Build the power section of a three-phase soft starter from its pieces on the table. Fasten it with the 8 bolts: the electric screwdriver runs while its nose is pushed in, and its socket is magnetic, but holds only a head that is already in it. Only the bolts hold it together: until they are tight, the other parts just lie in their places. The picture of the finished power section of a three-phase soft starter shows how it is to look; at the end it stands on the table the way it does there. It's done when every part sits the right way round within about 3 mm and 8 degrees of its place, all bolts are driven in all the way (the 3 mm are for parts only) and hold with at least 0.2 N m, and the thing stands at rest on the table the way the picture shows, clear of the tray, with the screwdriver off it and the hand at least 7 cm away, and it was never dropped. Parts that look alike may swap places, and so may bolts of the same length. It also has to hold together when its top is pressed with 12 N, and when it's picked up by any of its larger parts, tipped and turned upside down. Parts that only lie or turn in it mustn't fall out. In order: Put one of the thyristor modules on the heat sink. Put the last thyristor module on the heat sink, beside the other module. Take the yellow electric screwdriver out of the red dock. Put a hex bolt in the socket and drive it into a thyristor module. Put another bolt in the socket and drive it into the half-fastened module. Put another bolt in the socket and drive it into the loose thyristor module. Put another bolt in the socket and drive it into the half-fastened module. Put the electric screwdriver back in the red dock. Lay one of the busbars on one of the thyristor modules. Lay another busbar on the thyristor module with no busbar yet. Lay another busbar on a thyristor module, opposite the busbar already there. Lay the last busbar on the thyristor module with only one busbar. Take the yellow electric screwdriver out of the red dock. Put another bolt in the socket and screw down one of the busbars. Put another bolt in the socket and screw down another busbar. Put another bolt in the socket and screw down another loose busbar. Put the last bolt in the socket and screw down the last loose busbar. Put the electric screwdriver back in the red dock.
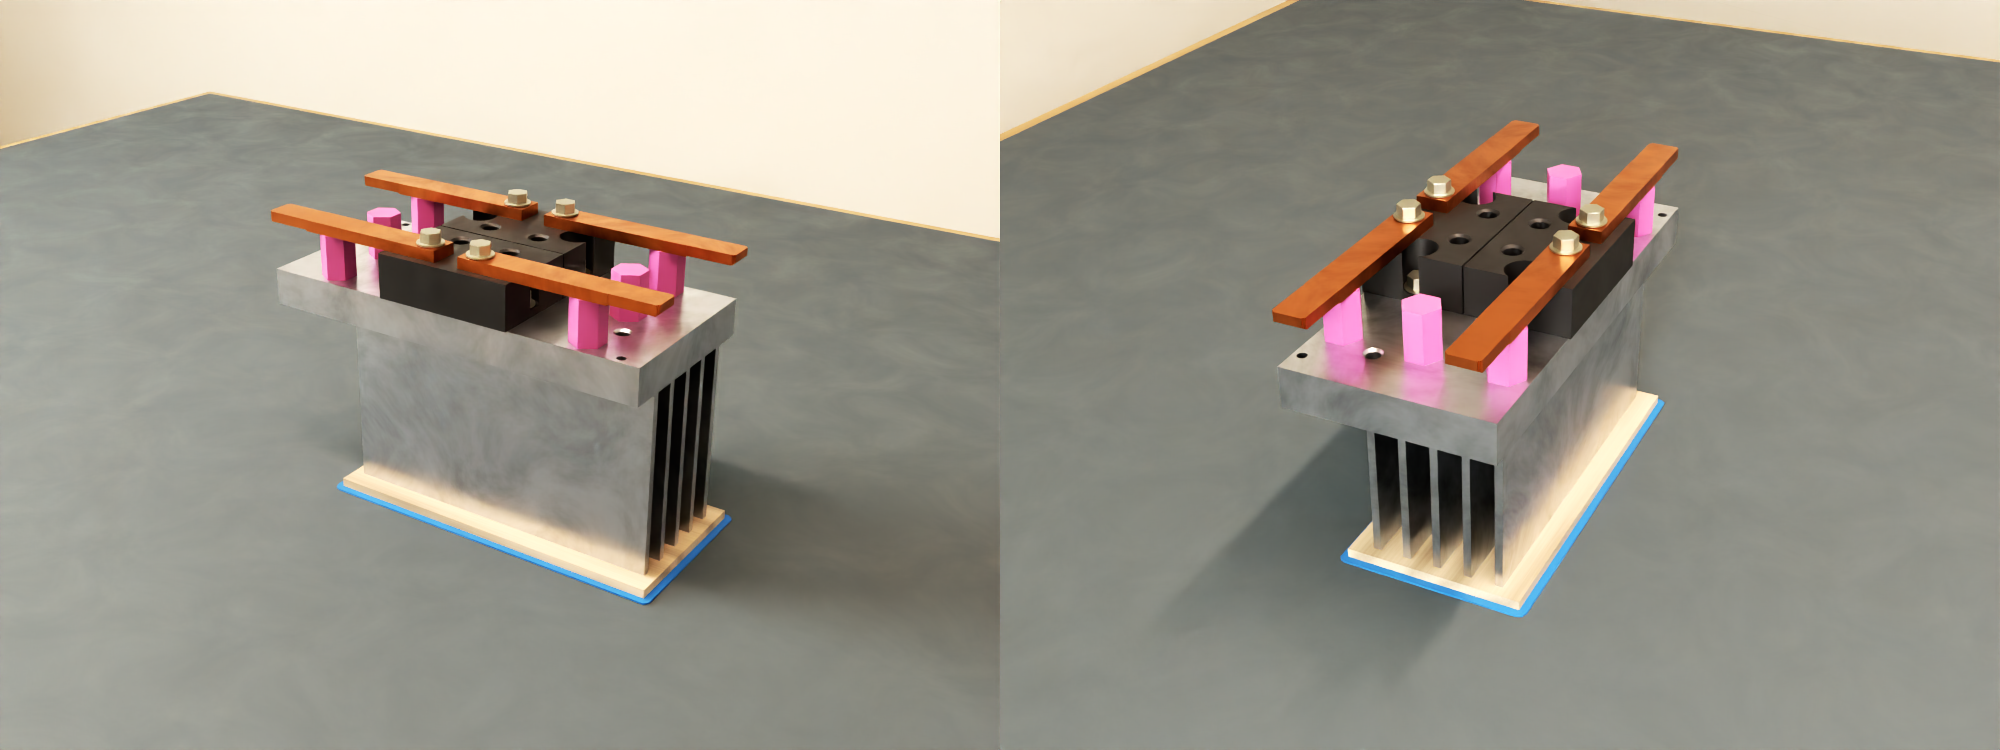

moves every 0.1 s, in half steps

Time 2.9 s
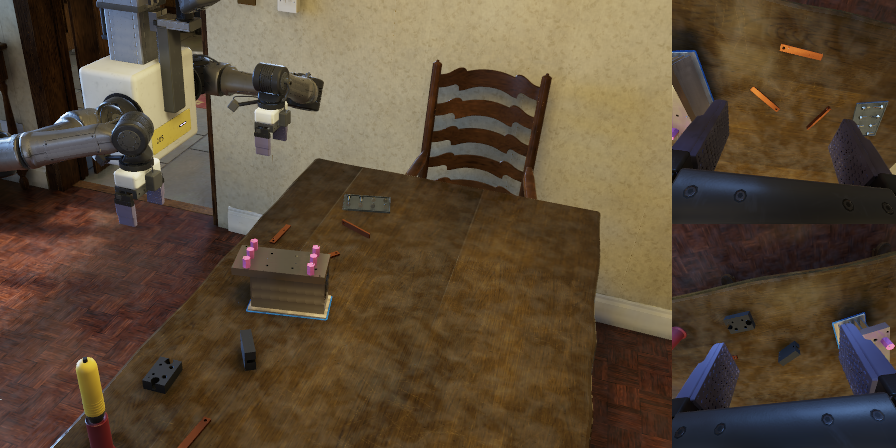C530 R398686574497600500532501595094e321656577 L459685663497600500528501596094e482673736

hold
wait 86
B503500494
B510500480
B518500463
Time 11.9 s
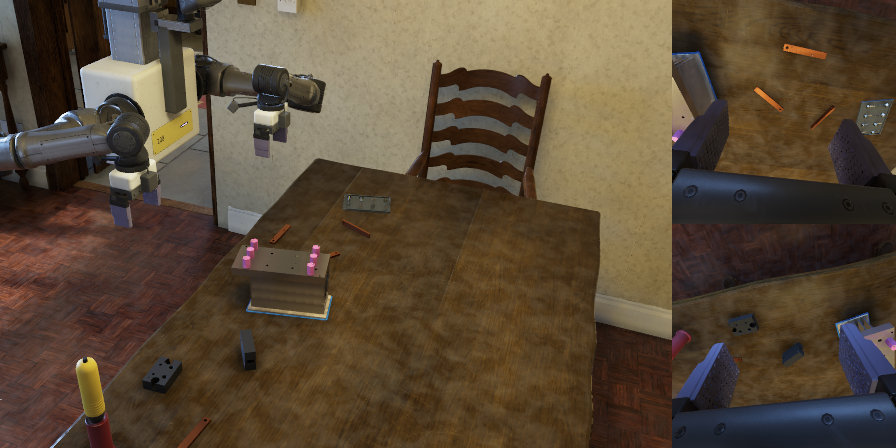C530 R395686572497600500536501593094e319656578 L459685659497600500531501595094e484673733

B526501447
B532502436
B535503430
B534504431
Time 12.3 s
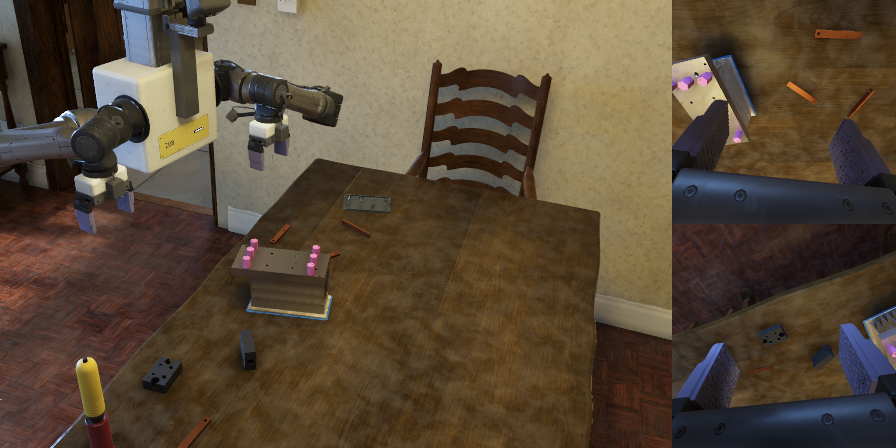C530 R380686565497600501552501585094e307656584 L459685638497600501548501588094e496673709

B530506438
B524506449
B517505465
B508503483
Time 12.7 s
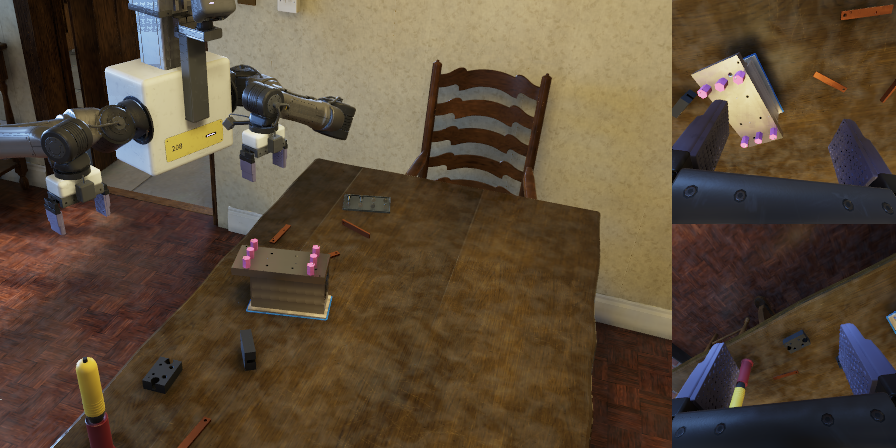C530 R370686563497600501562501578094e298656592 L457685626498600501558501581094e503673688

hold
hold
hold
hold
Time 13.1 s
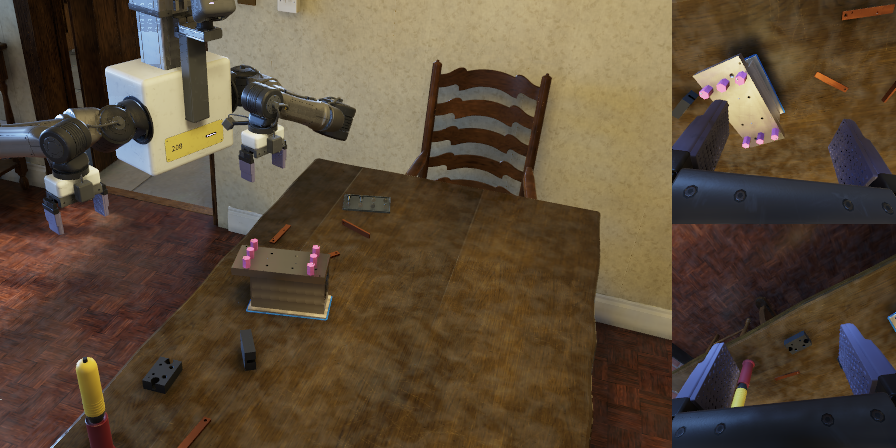C530 R369686563497600501563501578094e298656593 L457685626497600501559501581094e504673687

hold
hold
hold
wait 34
R503502499500504500500
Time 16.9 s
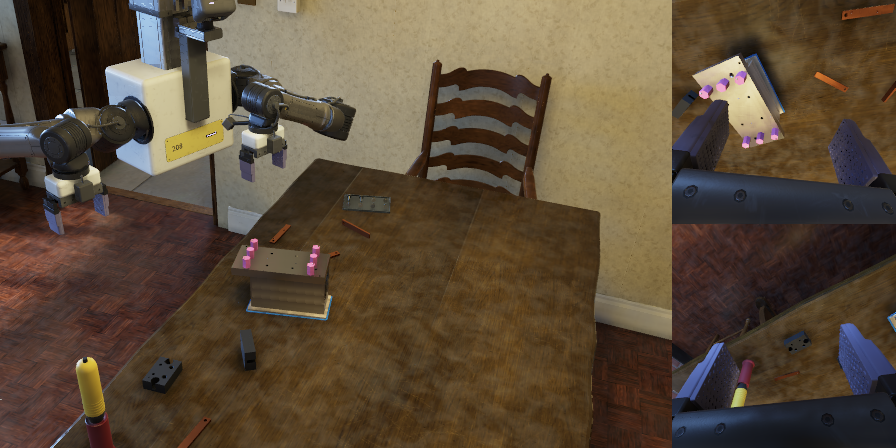C530 R369686563497600501563501578094e298656593 L457685626497600501559501581094e504673687

R505506496501510498500
R509510493504520498500
R514516488506534494500
R521522485509546493500
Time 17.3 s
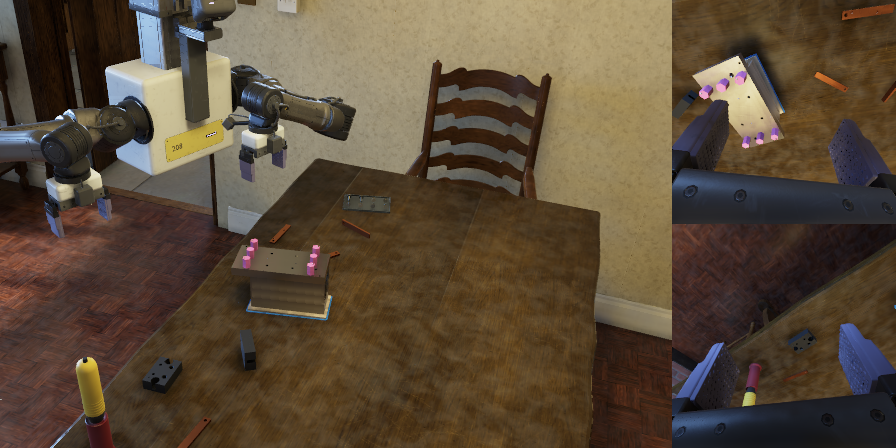C530 R372688562500600504573498568094e299658591 L457685626497600501559501581094e504673687

R527528479510556492500
R530532474511566493500
R534534471511572493500
R535536470511574493500
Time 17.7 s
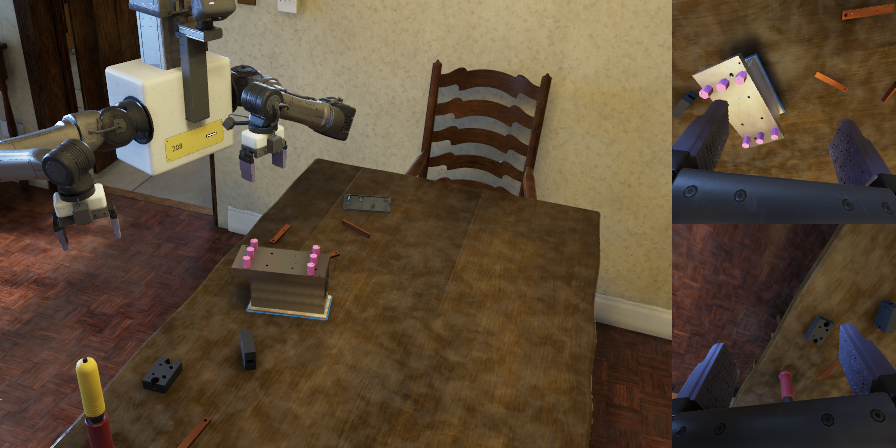C530 R379694557508599510595490529094e303668586 L457685626497600501559501581094e504673687

R537538469511574493500
R538538467511576493500
R539536465510576495500
R538536464510576495500
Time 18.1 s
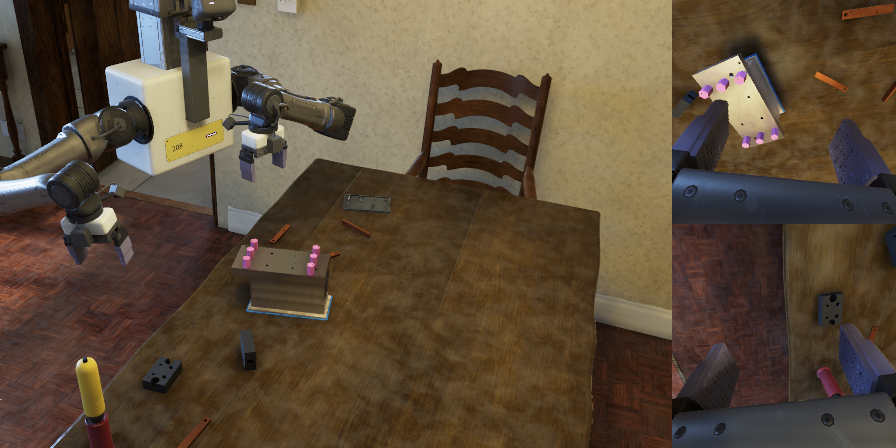C530 R387700551517598511597485481094e311685581 L457685626498600501559501581094e504673687

R541540464510574495500
R543542463510574495500
R543544463513576494500
R543546463511576493500
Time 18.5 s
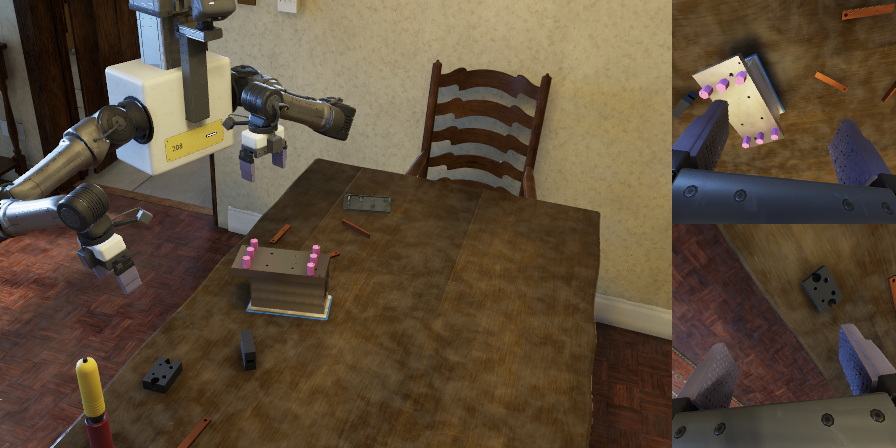C530 R397708542526596507573485434094e319694579 L457685626498600501559501581094e504673687

R544548461511576493500
R546548462512574491500
R548552463512574491500
R547554465511572490500
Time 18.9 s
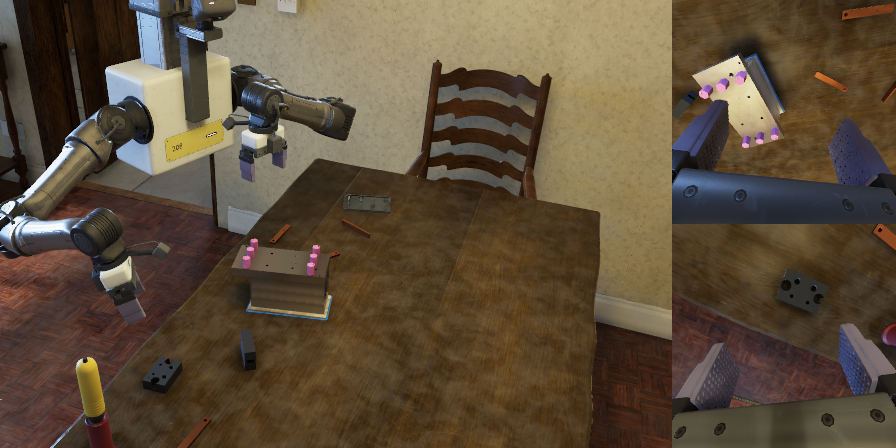C530 R407719532534594499521491403094e326702578 L457685626498600501559501581094e504673687

R544554466512568488500
R539552470511560490500
R535554477507546492500e534540506
R528552484503528495500
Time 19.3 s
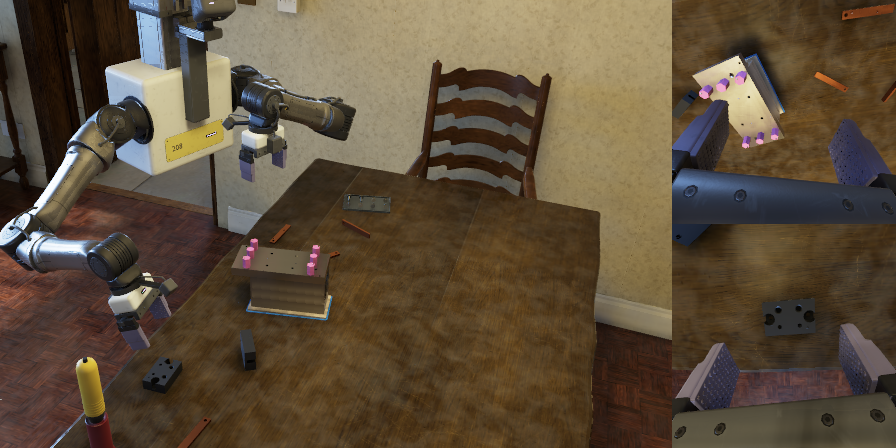C530 R415730524538592490479498402094e334710578 L457685626497600501559501581094e504673687

R520546491502512497500
R513532494
R507516497 L500500500
hold
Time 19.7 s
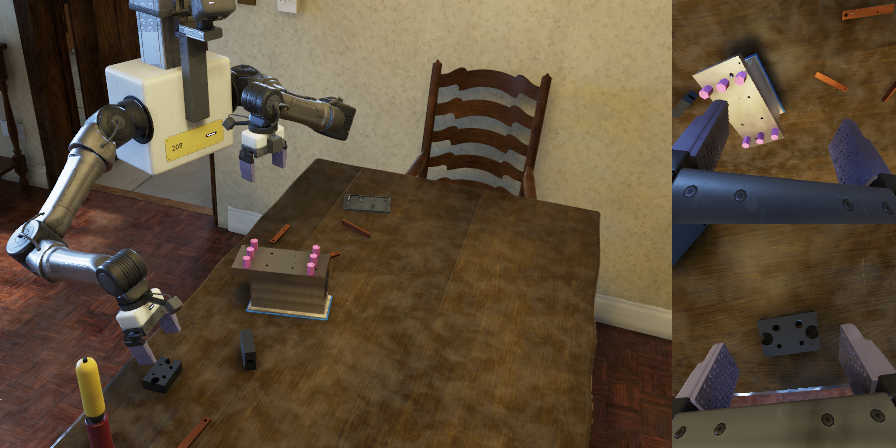C530 R418737523539592489473500404094e337714579 L457685626497600501559501581094e504673687

hold
hold
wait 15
R500502500
R500512500
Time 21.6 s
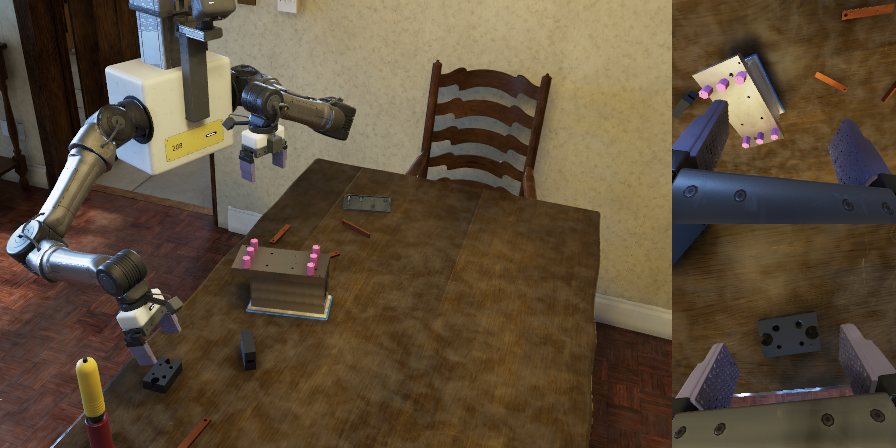C530 R418738523539592489474500404094e337714579 L457685626497600501559501581094e504673687

R501526498
R501540498
R501548498
R501548498
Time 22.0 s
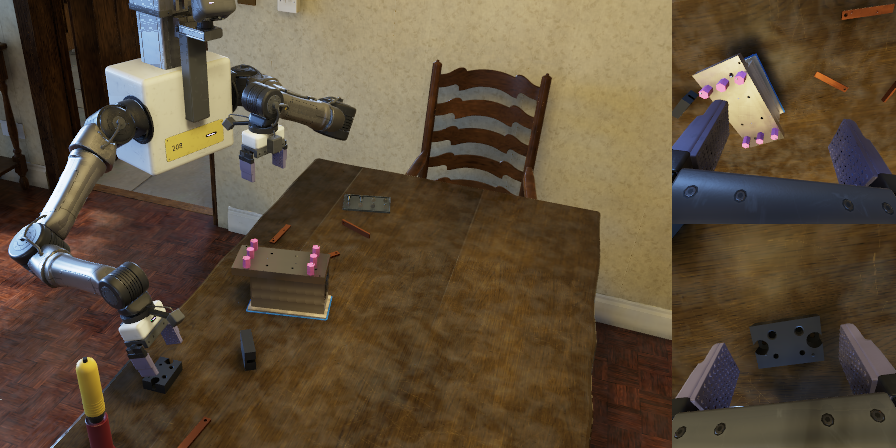C530 R419746522538592489474500404094e337716580 L457685626497600501559501581094e504673687

R500546500
R500540500
R500536500
R500528500
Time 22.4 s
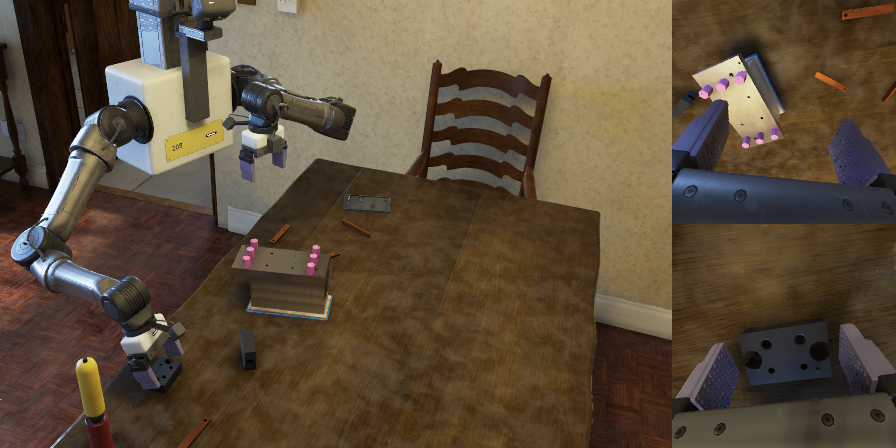C530 R419754522539592489474500404094e337719582 L457685626497600501559501581094e504673687

R500520500
R500510500
hold
hold
R500500500500502500469
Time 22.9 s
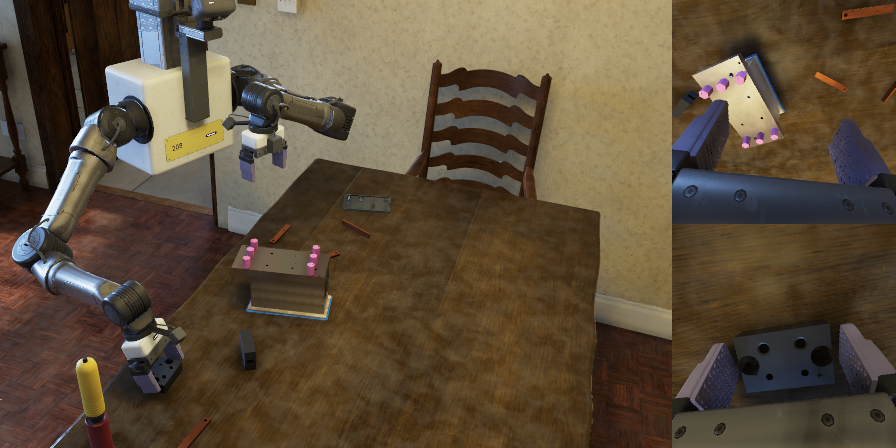C530 R419756522539592489474500404094e337720582 L457685626497600501559501581094e504673687

hold
hold
hold
hold
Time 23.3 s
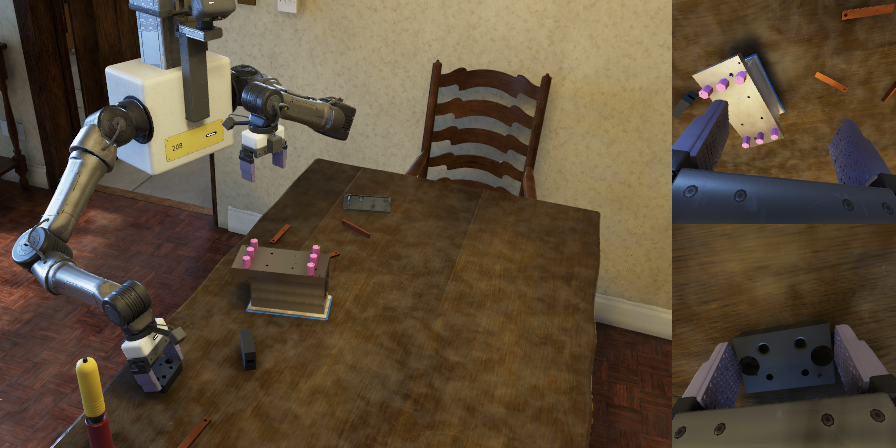C530 R419756522538592489473500404081e337720582 L457685626497600501559501581094e504673687

hold
hold
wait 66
R500496500 L502500501499500502500
R500480500 L508500507498496508500e516496516
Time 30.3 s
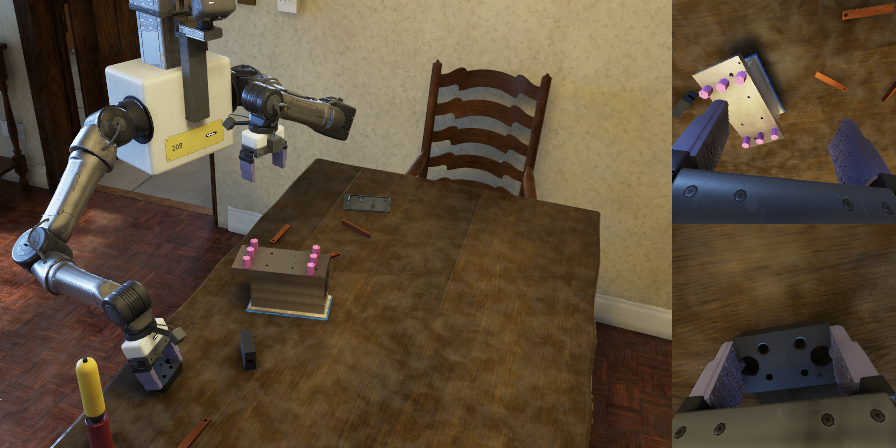C530 R419756522538592489473500404077e337720582 L457685626497600501559501581094e504673687

R500460500e499490495 L514502515494490517500e531492537
R500438500500498500500 L523504523491484527500e550494560
R502430504e499484486 L532508533486478536500e562502584
R507410504498496499500 L544504543480468544500e571520608
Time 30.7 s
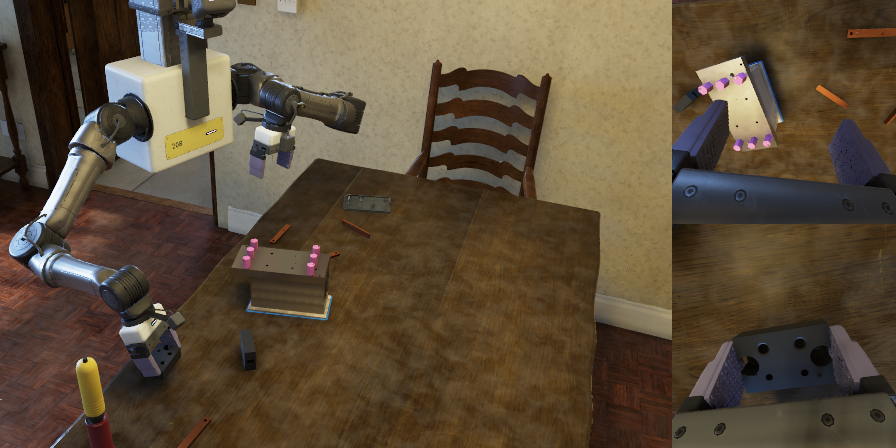C530 R419744523539592489474499404077e337715580 L462684630480598493549516586094e513672698

R510412511500492500500 L555510552477460549500
R512396514500488500500 L566506561474452543500
R515394514500488500500 L572510562476446532500
R517392515500488500500 L576512564482444517500
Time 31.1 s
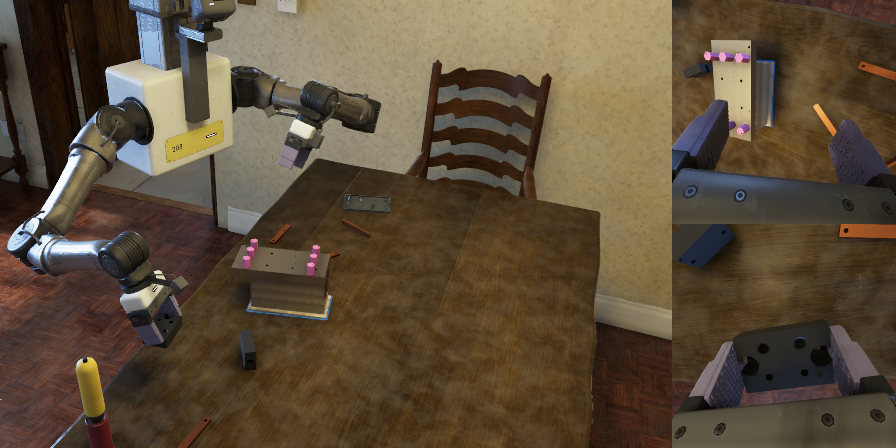C530 R421725525539591491480499402077e339710576 L475685641460585466511541591094e525684725

R517394518500486500500 L574510563487448506500
R517394518502486501500 L568508555491458495500
R519392519500486500500e530442478 L560508548498468487500
R521392520500484500500e521424477 L560510548504474481500
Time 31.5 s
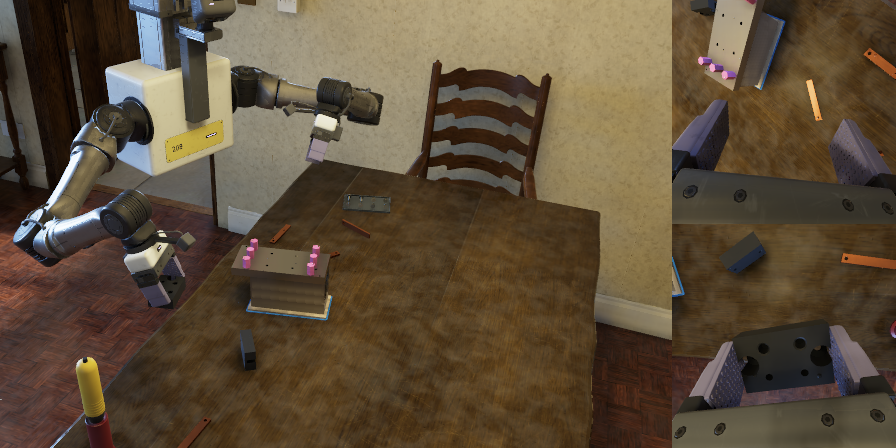C530 R425703529540592495490499401077e346700572 L490687652474583450483547587094e528686746

R521392524500480500500e515416479 L566512554508478475500
R525396529500476500500e520418482 L576514564513482463500
R529396534500474500500e526418488 L582512573518490455500e500468563
R533400538501472498500e531418491 L586512578524502449500
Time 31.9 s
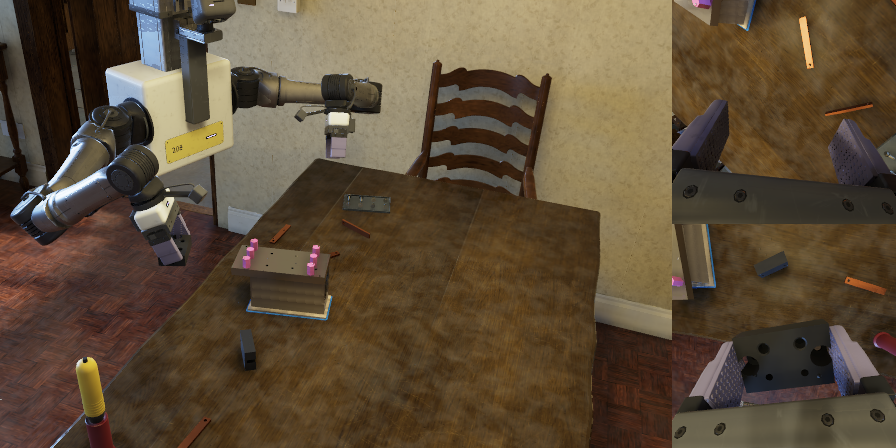C530 R430681536540592501506499400077e350683568 L505691664501589455483544588094e528682759

R538406542501470498500e534420495 L586512578528516449500
R536428538500470500500e530432497 L585514577532534451500e490488559
R534444537500472500500e528440500 L581514574531546456500
R533452538500470500500e528448503 L573514569529554464500e484502565
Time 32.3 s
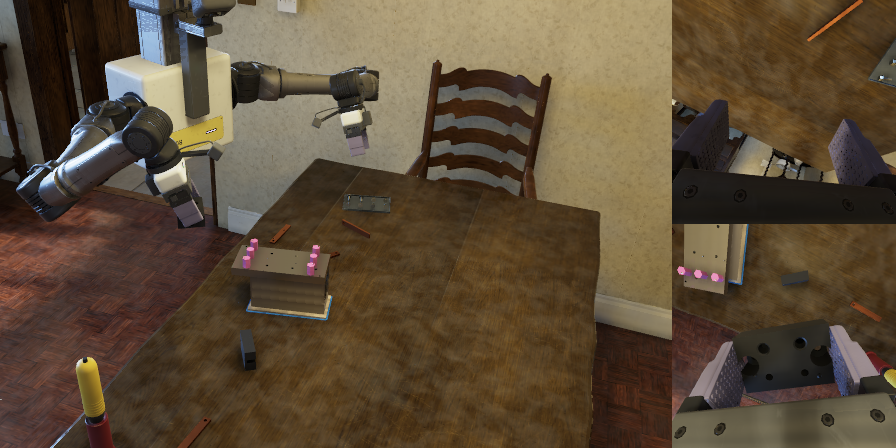C530 R438665544539592510526499404077e356669567 L521695680525592470516526595094e526678772

R537450543500466500500e535448504 L563508561526556472500
R541460544500466500500e534452506 L554504549521552480500
R540478543500468500500 L541508536516544489500
R539490547500466500500e534476506 L526508527511532493500
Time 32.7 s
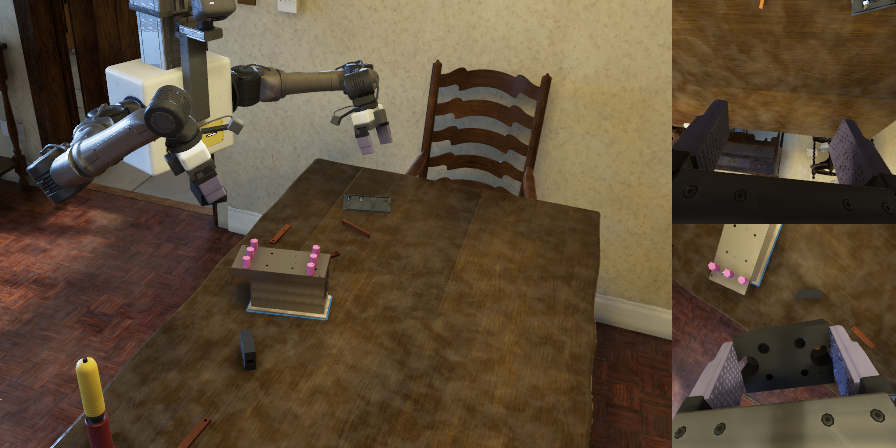C530 R445658554535592519548499412077e363660569 L532697692529592474552507585094e523677784

R545494550501462498500e532474505 L516502516508520495500
R542506546500464500500 L509502508504510498500
R537516543500466500500 L503500502
R539530544500466500500
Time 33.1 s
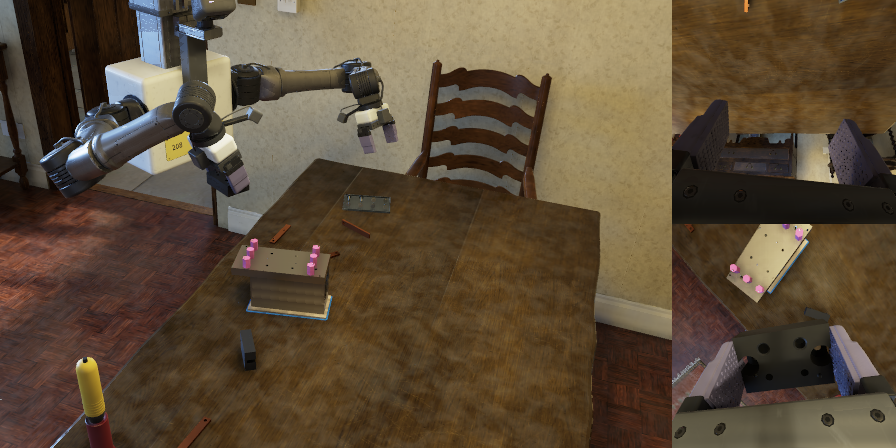C530 R453658563530592526567499426077e370657569 L535698695529592474560503580094e522676786

R540534545500466500500
R540542545500466500500
R537546543500468500500
R535552539500470500500
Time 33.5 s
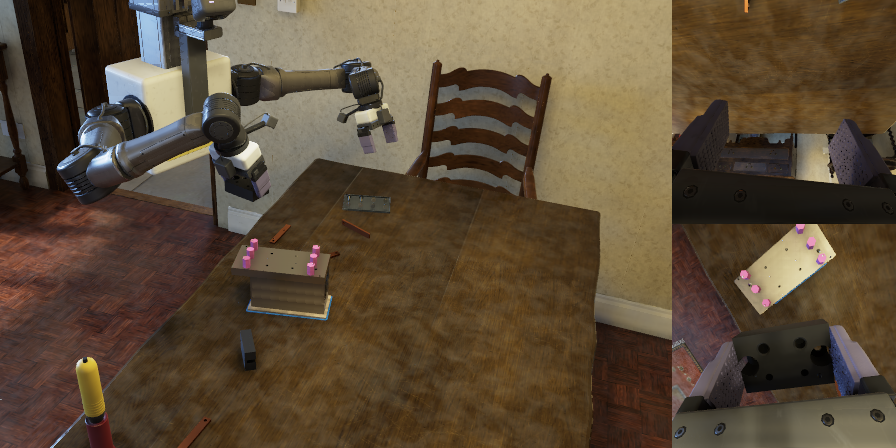C530 R461667574522592533584499446077e377661570 L534698695529592474560503580094e522676786

R532554536500470500500
R530558535500472500500
R529562534500474500500e525524506
R529576534500474500500 Le500504500
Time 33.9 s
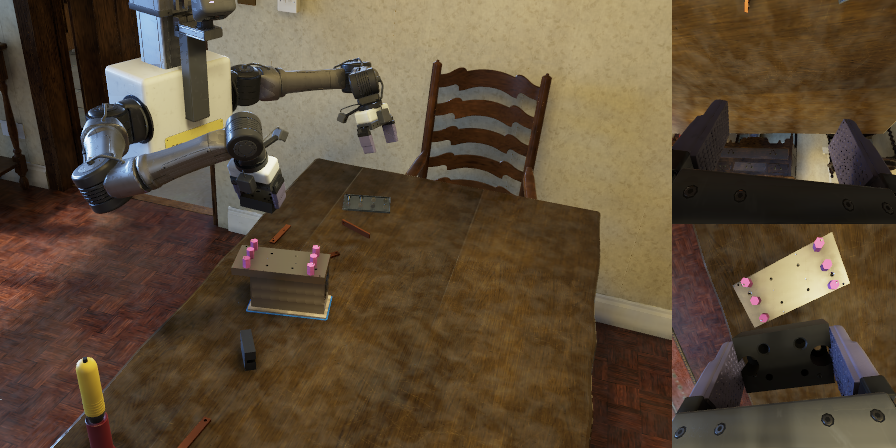C530 R467679582515592537593499464077e383667571 L535698695529592474560504580094e522677786

R529588534500474500500
R529596534501474498500
R526604530502476501500
R521590524500482500500
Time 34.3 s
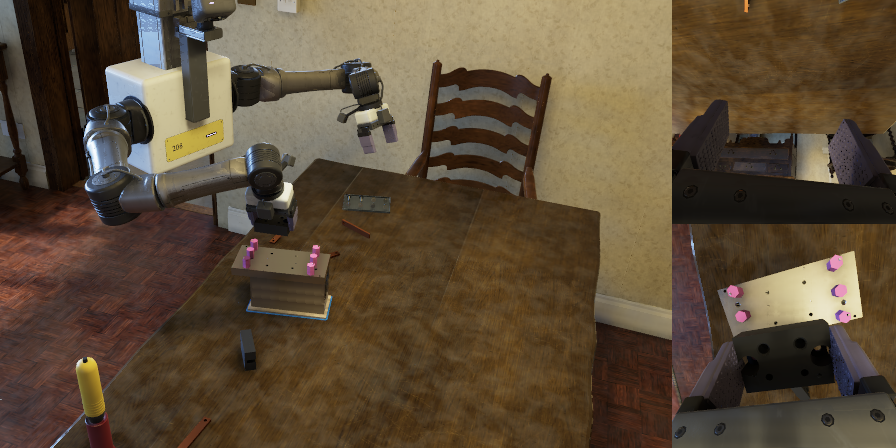C530 R472696589508592539598499480077e388675572 L535698695529592474560503580094e522677786

R515574514500488500500
R508558507500492500500
R503540502
R500522500
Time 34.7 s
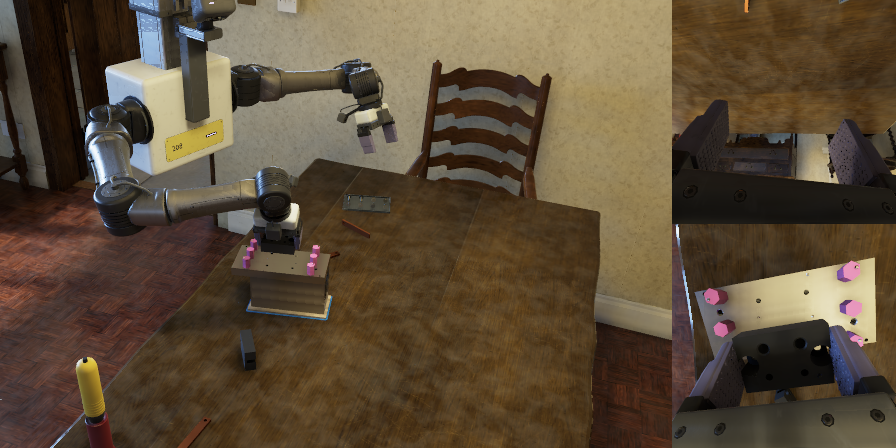C530 R475711592505592540599500489077e390681573 L534698695529592474560504580094e522677786

hold
hold
hold
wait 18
R500504500
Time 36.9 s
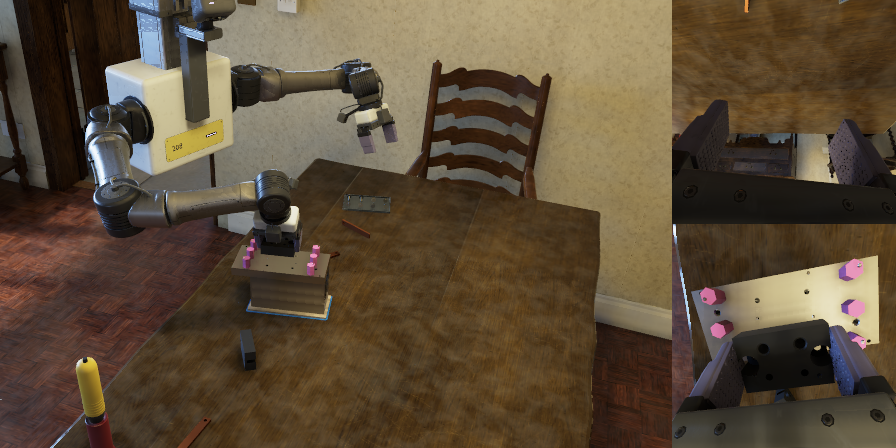C530 R475712591505592540599500489077e390682573 L534698695529592474560504580094e522677786

R500518500
R502532501
R502538501501502498500
R500536500
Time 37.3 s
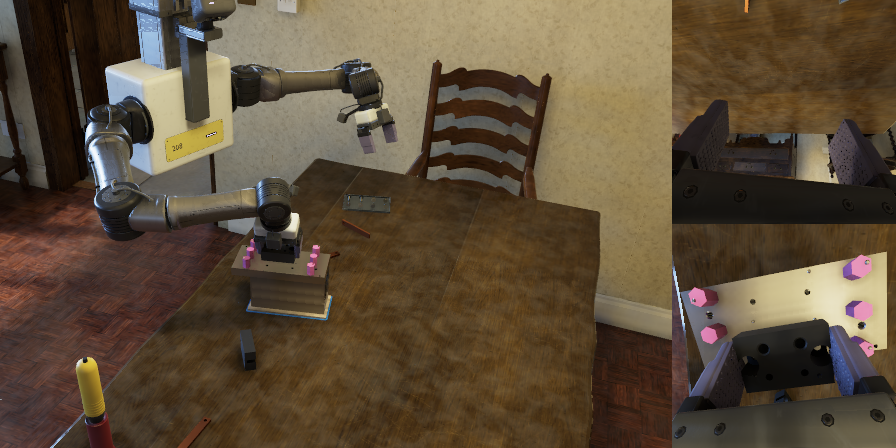C530 R475717592505592540599500489077e390685573 L534698695529592474560504580094e522677786

R499530497
R500524500
R500516500
R499512502
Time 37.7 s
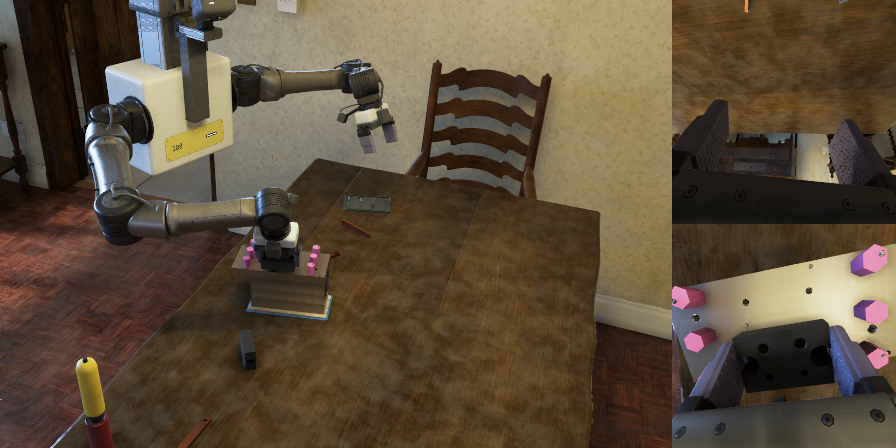C530 R475723592506591540599499488077e389687573 L534698695529592474560504580094e522677786

R500510500
R502508501
hold
hold
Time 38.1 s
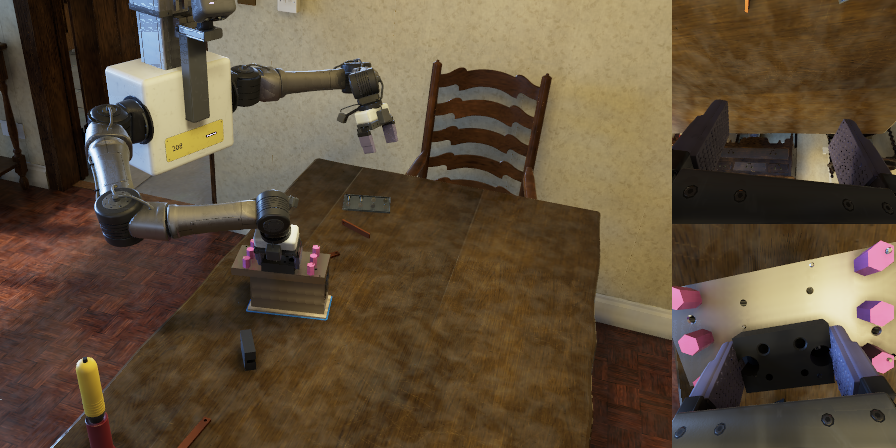C530 R475724592505592540599500488077e389688573 L534698695529592474560504580094e522677786

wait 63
R500502500500500500514
R500502500500500500513
hold
hold
hold
hold
hold
hold
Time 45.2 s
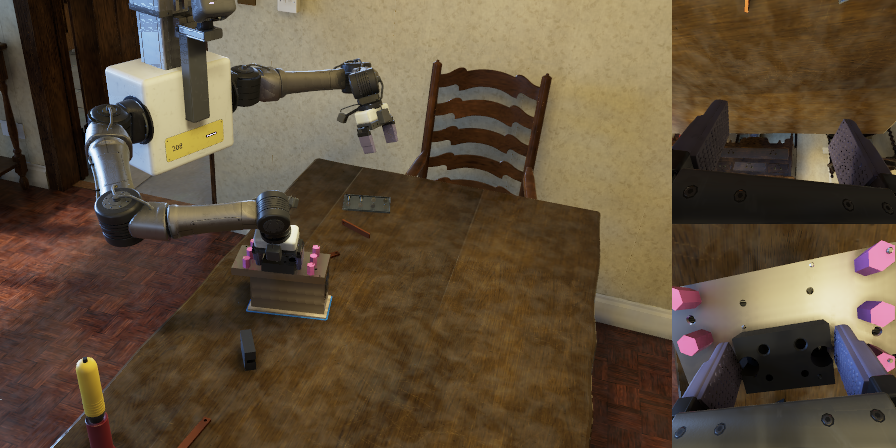C530 R475725592505592540599500488090e389688573 L534698695529592474560504580094e522677786

hold
hold
R500496500
R500480500
R500460500
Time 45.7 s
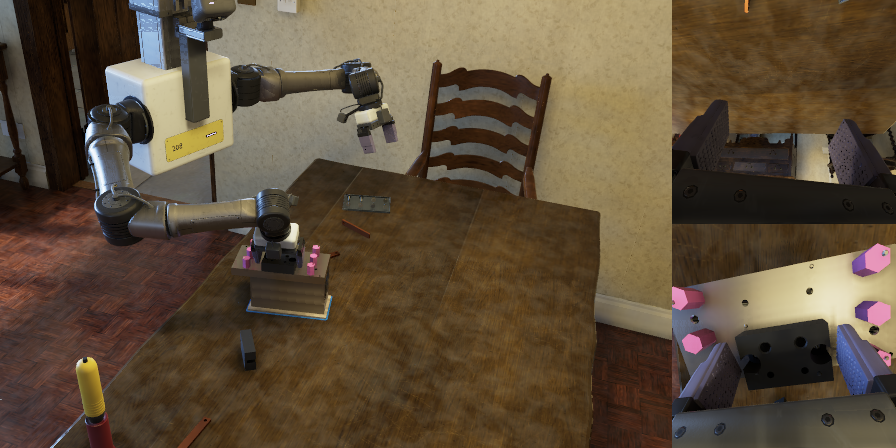C530 R475722592506592540599499488090e389687573 L534698695529592474560504580094e522677786

R500442500
R500438496498498499504
R501452479493494500500
R499472462489488503500
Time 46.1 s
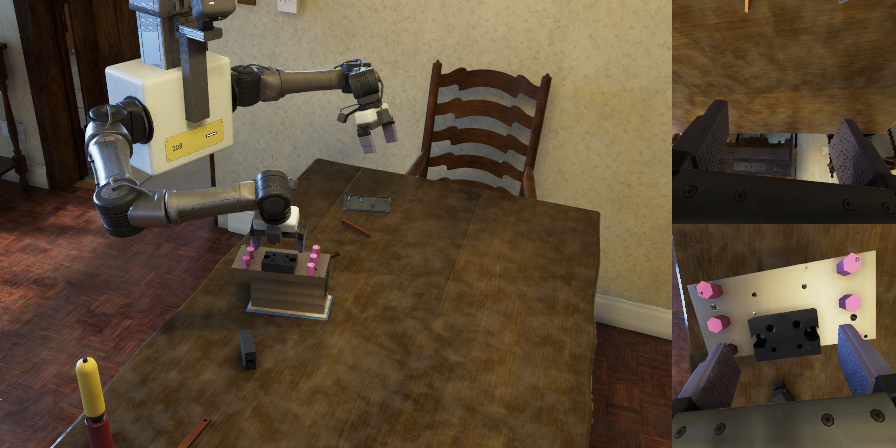C530 R475712589504593537600499491094e390682573 L534698695529592474560504580094e522677786

R498488450485484502500
R497494442483482501500
R498498441481482500500
R500500442481482500500
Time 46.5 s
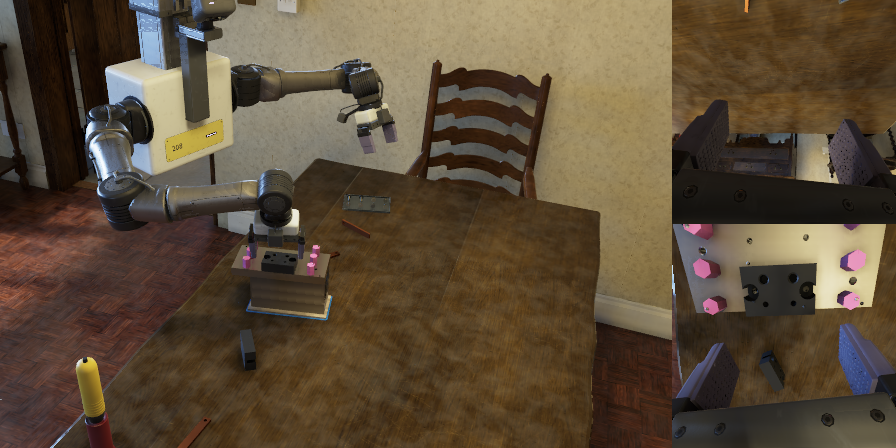C530 R474711578500597526600500503094e392678573 L534698695529592474560504580094e522677786

R500502442481482500500
R500508442481482500500
R500518442482482499500
R501532444481484496500
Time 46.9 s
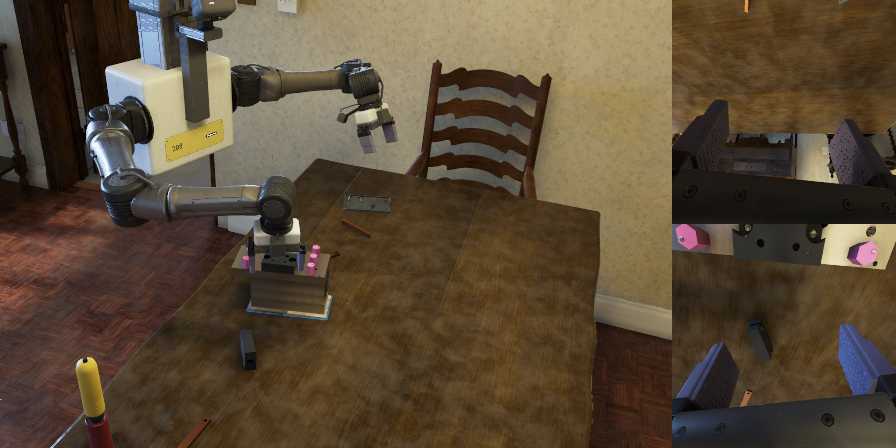C530 R474713565497599513599500516094e394676574 L534698695529592474560504580094e522677786

R500558446483484497500
R499576451483486497500
R501584463488488497500
R500578477492492498500
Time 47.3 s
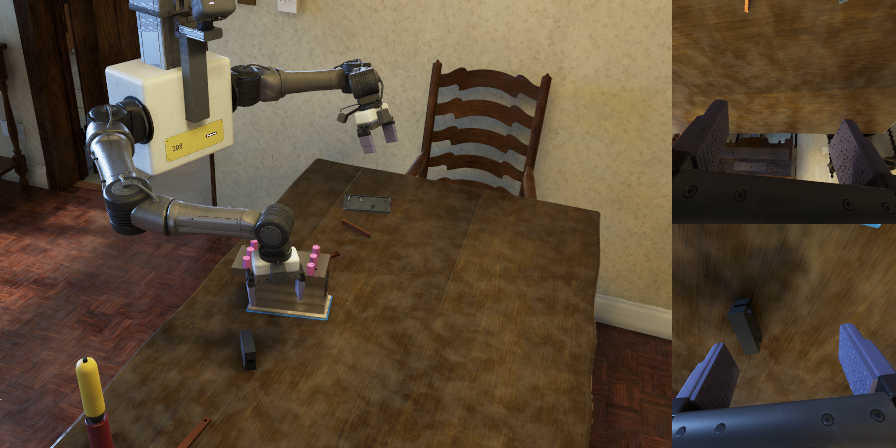C530 R473729557499600503597500526094e394681574 L534698695529592474560504580094e522677786

R500562488
R500544496
R500522500
hold
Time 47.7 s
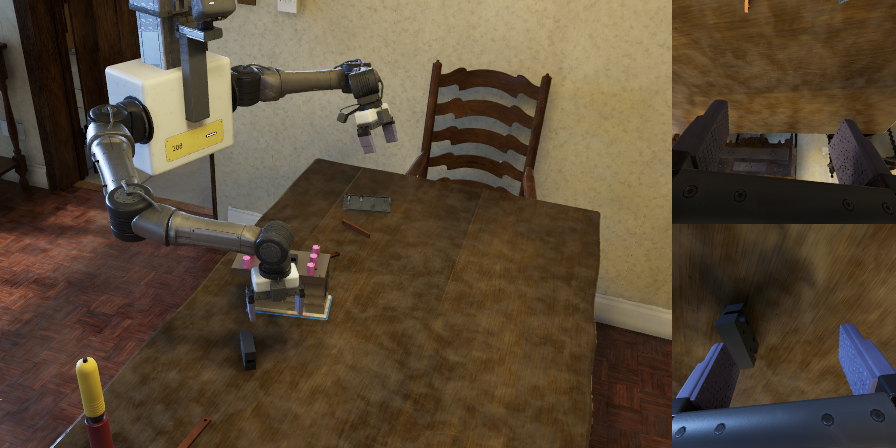C530 R473736556499600503596500526094e394686575 L534698695529592474560504580094e522677786

R500500500
hold
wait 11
R498502499500500500460
R487506490500500500460
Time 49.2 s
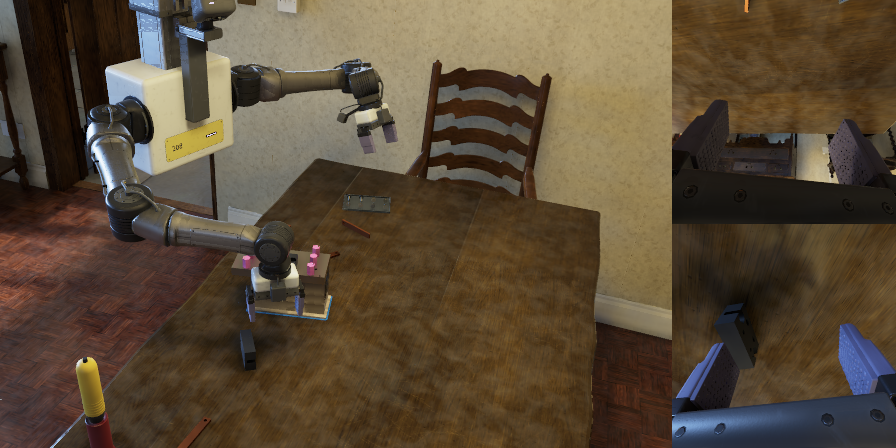C530 R473737555499600503596500526094e394686575 L534698695529592474560504580094e522677786

R474514482500500500460
R458520473
R450522470500502500460
R450524467500502500462
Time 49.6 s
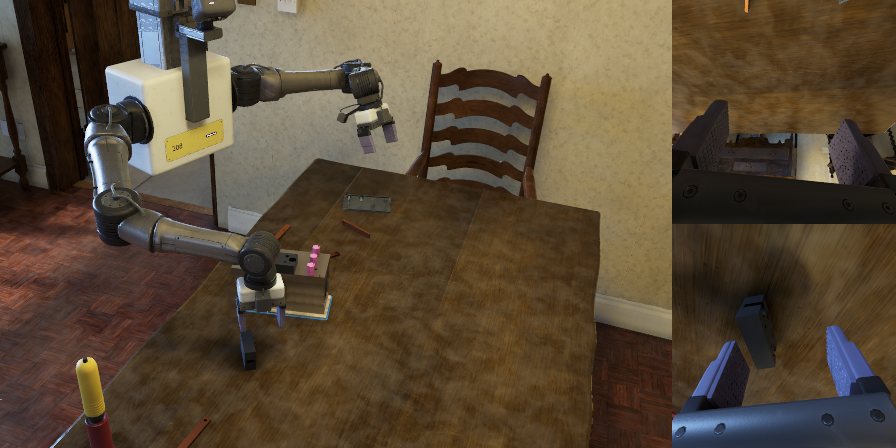C530 R466740551499600503597500526073e388687573 L534698695529592474560504580094e522677786

R456526469
R468534479
R481542489
R493544496
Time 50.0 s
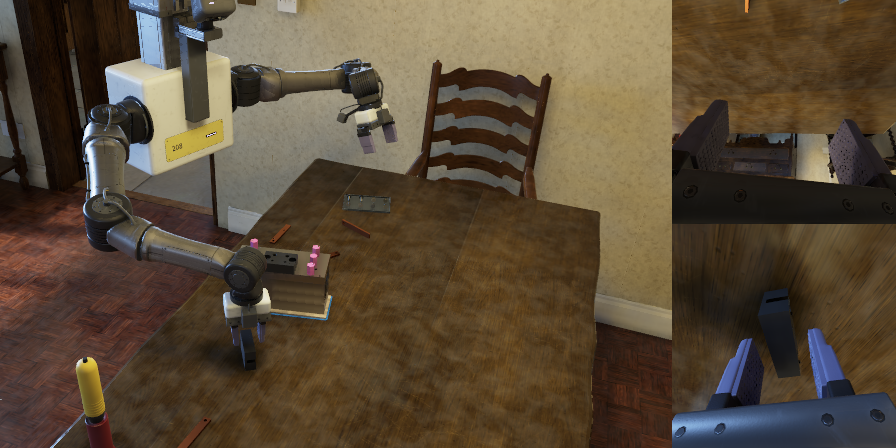C530 R459748546499600503597500526044e382690572 L534698695529592474560504580094e522677786

R498542499
R500532500500502500500
R500522500
hold
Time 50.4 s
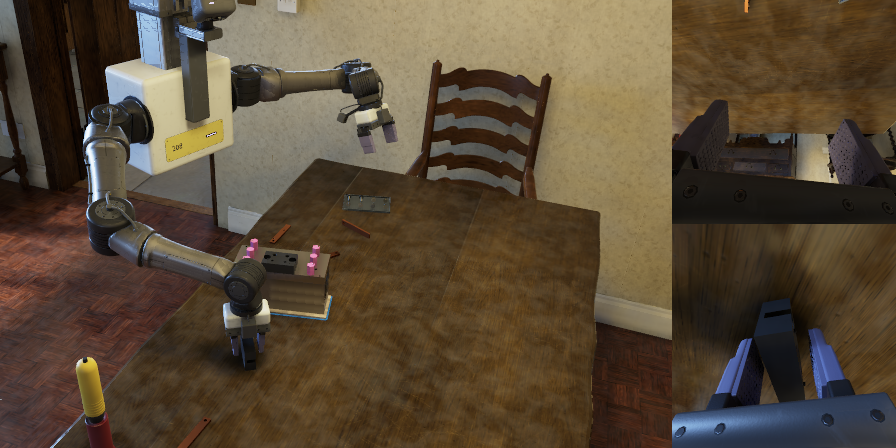C530 R459754546499600503597500525044e383693572 L534698695529592474560504580094e522677786

hold
R500500500500500500466
hold
hold
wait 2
